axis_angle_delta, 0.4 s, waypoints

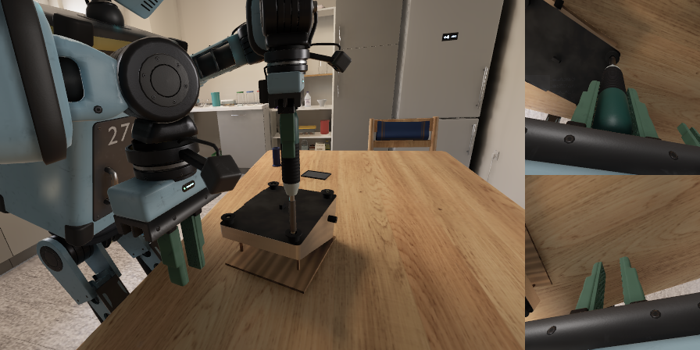R 396 -306 216, 0 0 -100, -18 -98 0, 20. L 485 -90 307, 0 0 -100, 8 -100 0, 33. Base. Camera 566 -530 419, -27 90 -34, 96 27 -7

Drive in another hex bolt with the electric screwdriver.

right position: 0.0 0.0 0.0
left position: 0.0 0.0 -0.2; rotation: -0.79 0.60 -0.11 0.1; gripper: 2.3
base: 0.0 0.0 0.0
